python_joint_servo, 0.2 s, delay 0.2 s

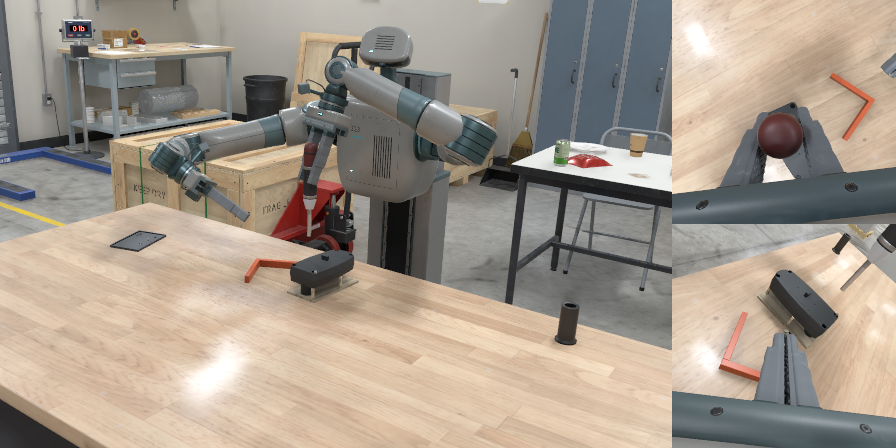R joints 73 43 -67 90 -49 76 -91, 587 -97 158, -29 81 -51, 80 50 33, 2. L joints 103 34 -71 111 -88 100 -123, 593 119 300, 32 -12 -94, -34 -94 0, 33. Torso joints 572. Camera 1917 1129 730, -78 -54 -31, -58 81 3
right.servo_j([1.270, 0.751, -1.177, 1.569, -0.849, 1.320, -1.597])
right.gripper.move(0.002)
left.servo_j([1.789, 0.596, -1.232, 1.934, -1.536, 1.746, -2.141])
left.gripper.move(0.033)
torso.move(0.572)

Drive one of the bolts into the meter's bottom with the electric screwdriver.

right.servo_j([1.163, 0.608, -1.165, 1.617, -0.685, 1.070, -1.338])
right.gripper.move(0.000)
left.servo_j([1.993, 0.485, -1.282, 1.863, -1.377, 1.742, -2.051])
left.gripper.move(0.015)
